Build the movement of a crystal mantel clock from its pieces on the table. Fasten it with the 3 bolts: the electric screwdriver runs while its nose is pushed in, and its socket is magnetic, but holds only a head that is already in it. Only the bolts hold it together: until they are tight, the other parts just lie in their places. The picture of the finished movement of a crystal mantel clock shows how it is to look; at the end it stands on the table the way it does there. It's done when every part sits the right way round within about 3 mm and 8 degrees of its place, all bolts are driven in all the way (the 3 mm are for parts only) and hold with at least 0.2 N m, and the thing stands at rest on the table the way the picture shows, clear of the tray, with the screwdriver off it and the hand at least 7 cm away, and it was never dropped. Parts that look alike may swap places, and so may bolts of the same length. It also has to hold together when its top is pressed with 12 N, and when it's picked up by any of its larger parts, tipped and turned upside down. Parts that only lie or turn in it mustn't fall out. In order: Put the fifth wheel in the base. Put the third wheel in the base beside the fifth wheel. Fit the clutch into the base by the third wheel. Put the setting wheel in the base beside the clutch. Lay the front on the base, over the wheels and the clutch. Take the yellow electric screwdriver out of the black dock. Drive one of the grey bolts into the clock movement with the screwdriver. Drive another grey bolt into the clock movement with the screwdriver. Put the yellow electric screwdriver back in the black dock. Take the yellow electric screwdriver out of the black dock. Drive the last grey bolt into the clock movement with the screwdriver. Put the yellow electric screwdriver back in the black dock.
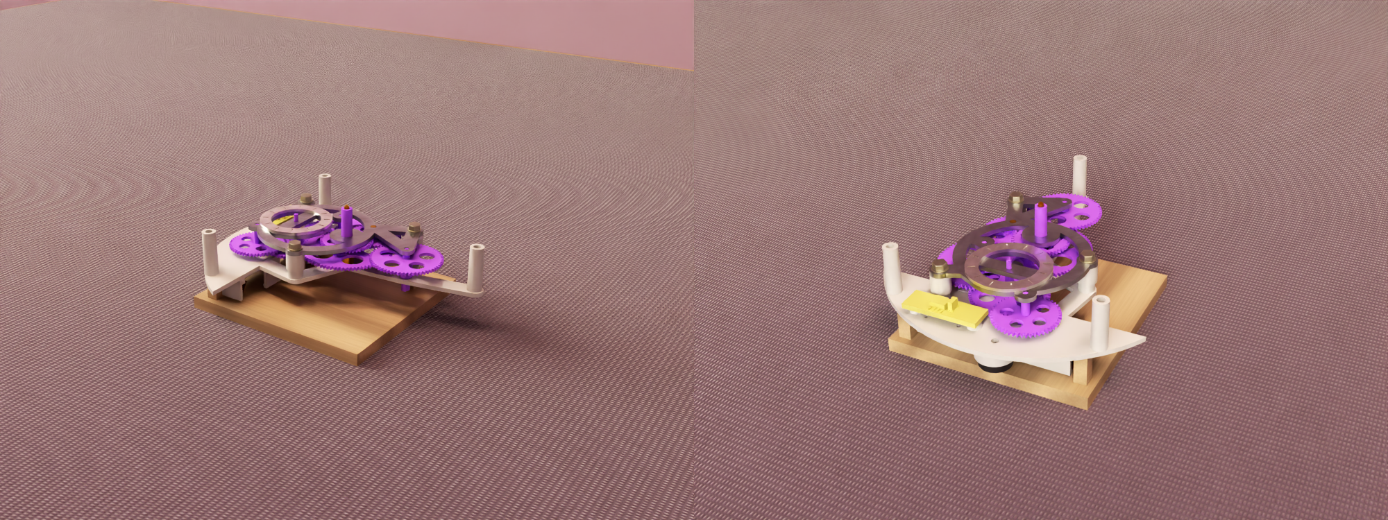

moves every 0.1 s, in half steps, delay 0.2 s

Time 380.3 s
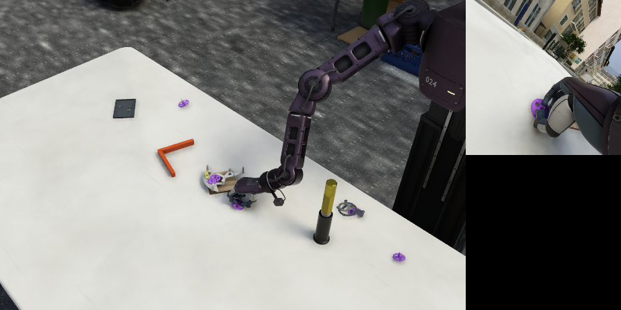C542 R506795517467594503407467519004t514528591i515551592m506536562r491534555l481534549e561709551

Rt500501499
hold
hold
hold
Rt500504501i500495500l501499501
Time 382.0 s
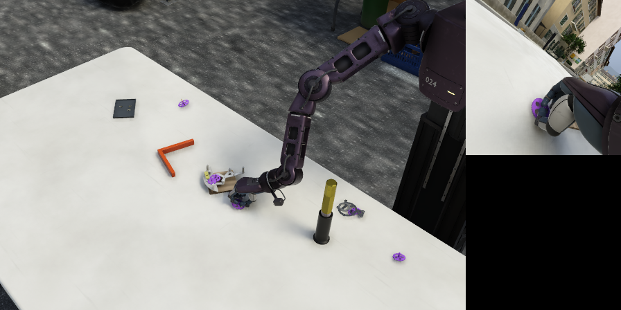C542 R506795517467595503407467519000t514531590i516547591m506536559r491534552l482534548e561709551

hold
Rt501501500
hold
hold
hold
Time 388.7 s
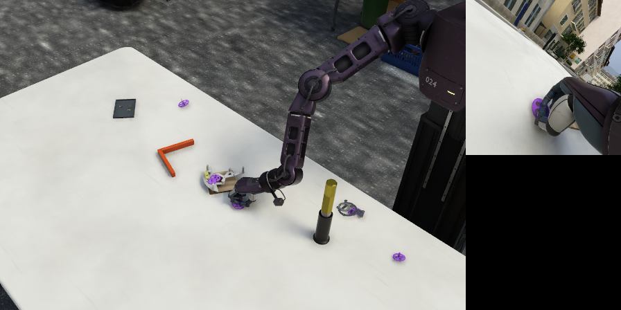C542 R506795517467594503407467519000t515532590i515547592m506536559r491534552l482534548e561709551

hold
Ri500498499
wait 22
R501496498
R500486500
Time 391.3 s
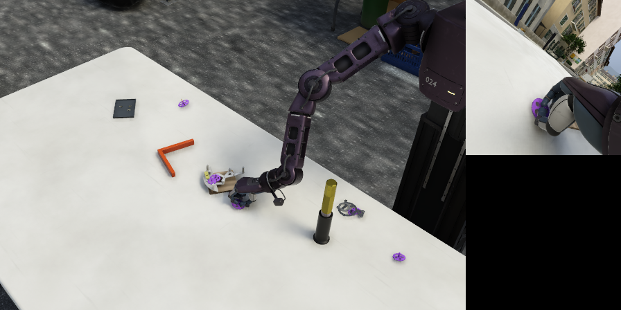C542 R506795517467595503407467519000t515531590i515546592m506536559r491534552l482534548e561709551

R499472502
R501458503t500502499
R502448501
R501440498e474454524
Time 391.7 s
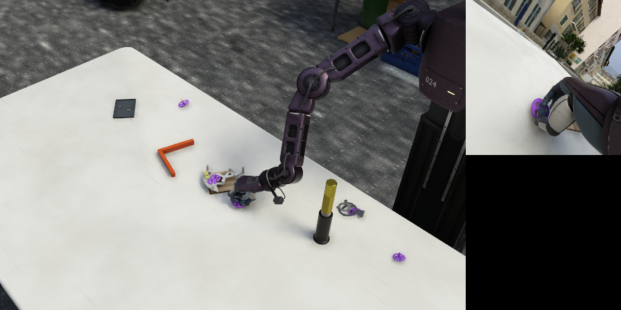C542 R506792517467594503407467519000t515531591i515546592m506536559r491534552l482534548e560707552

R499436497t501502499
R500434500
R502434501
R504434500
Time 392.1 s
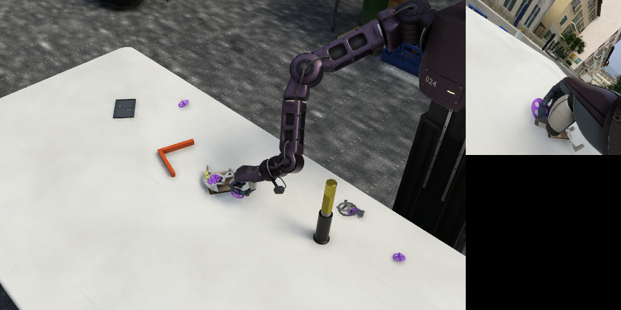C542 R506781517467594503407467518000t514531591i515546592m506536559r491534552l482534548e555699557

R504434498t500502499e482456522
R502434497
R502436497
R504440498
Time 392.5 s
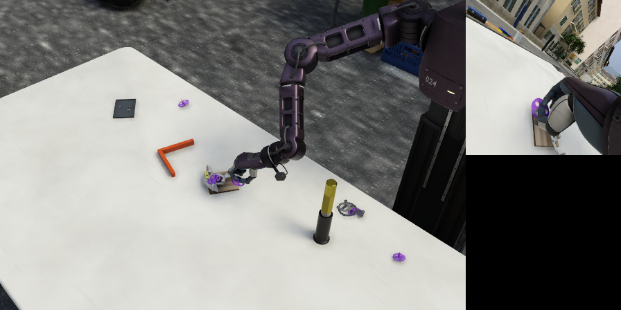C542 R506769517467594503407467518000t515531591i515546592m506536559r491534552l482534548e551691563

R503446499
R501454498e494470510
R501460498
R504468498
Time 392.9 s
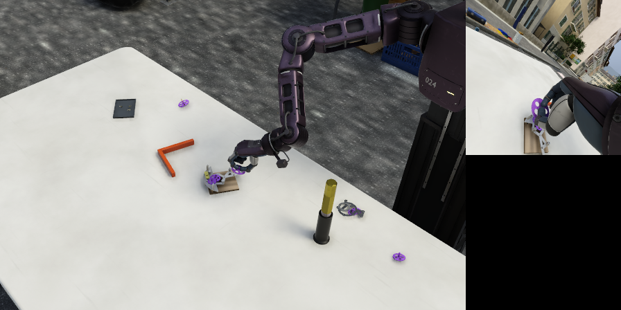C542 R506757517467594503407467518000t515531591i515546592m506536559r491534552l482534548e549684567

R503476499
hold
R503494499
hold
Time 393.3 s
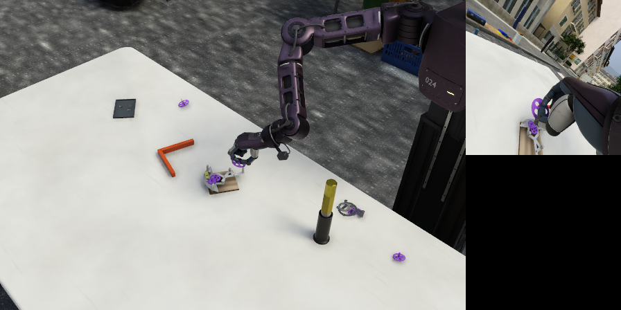C542 R506750517467594503407467518000t515531591i515546592m506536559r491534552l482534548e548680568

hold
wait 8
R503500499
R506506501499498497500
R514518504498494492500e504512517
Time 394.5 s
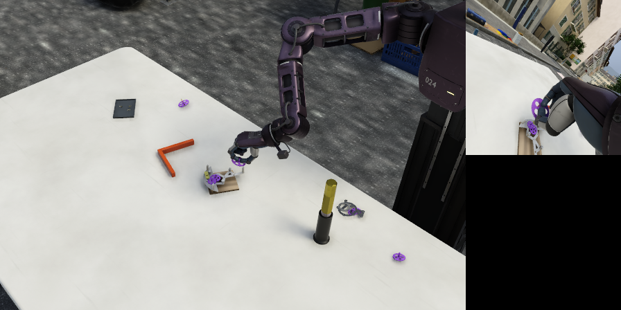C542 R506750517467594503407467518000t515531591i515546592m506536559r491534552l482534548e548679568

R528534508496488483500e509524534
R542548512495478474500e516536554
R554558515497466463500e522540568
R560558516500456458500e526540572
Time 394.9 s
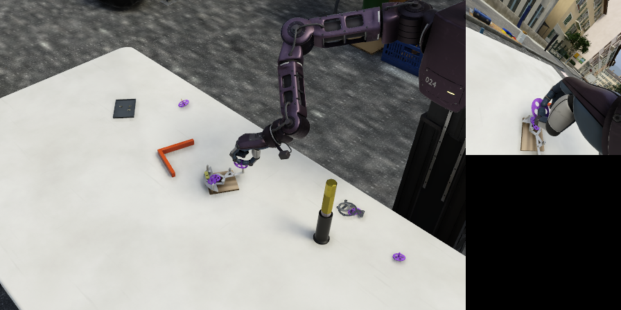C542 R509754517473596501405473515000t515531591i515546592m506536559r491534552l482534548e549682571

R562552515503450457500e526534564
R556542512504448460500e523526550
R551534508507448462500e518522535
R546528505509452466500e513520520
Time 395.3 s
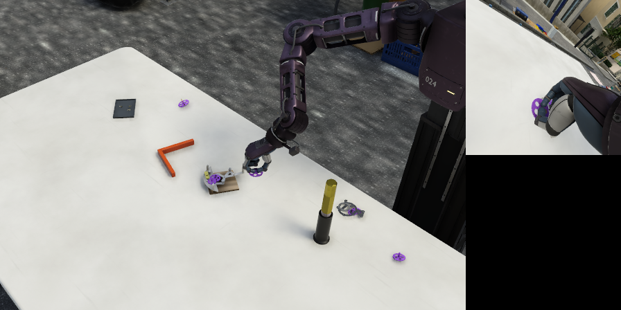C542 R521765520500600498401499489000t515531590i515546592m506536559r491534552l482534548e554689584

R542522505513454468500e512520507
R540518504514454471500e508520498
R537516504517454473500e506522490
R535514505518456476500e503524483
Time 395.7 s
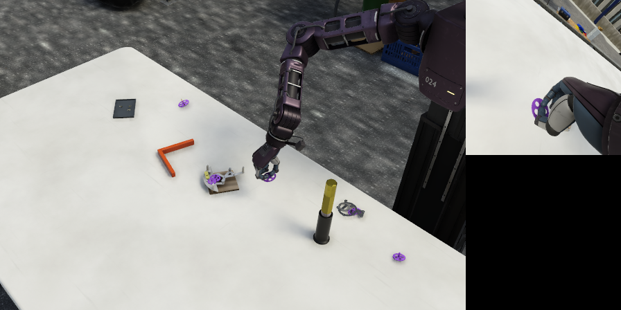C542 R530771522523597507412524458000t515532590i516546592m506536559r491534552l482534548e557694588

R531510503519460477500e503522476
R527508502517464480500
R521506501517470484500e501518475
R513504501512480491500
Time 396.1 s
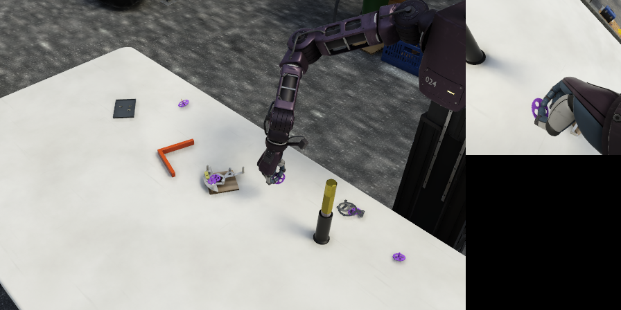C542 R537774524534590527434543439000t515532590i516546592m506536559r491534552l482534548e558698585

R509502501506490494500
hold
hold
R501498498502500501500
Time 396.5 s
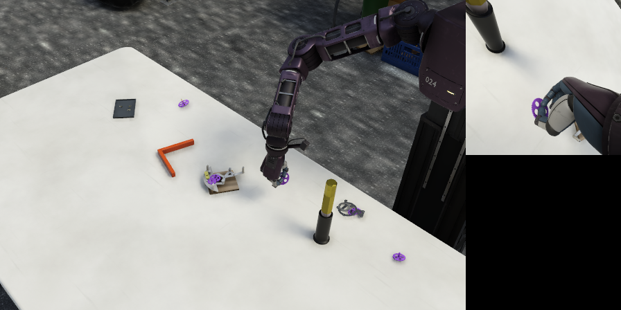C542 R540774524536585539447553434000t515532590i516546592m506536559r491534552l482534548e558700581

Ri501498499
hold
hold
hold
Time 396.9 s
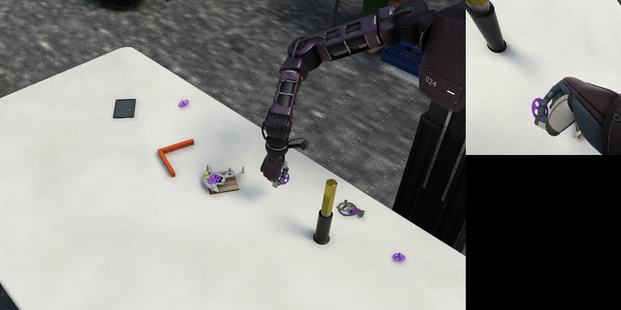C542 R540774524536584540448554434000t515532590i516546592m506536559r491534552l482534548e557700581

hold
R504500500496496502500
R509502501492486505500e508506517
R517502503485472512500
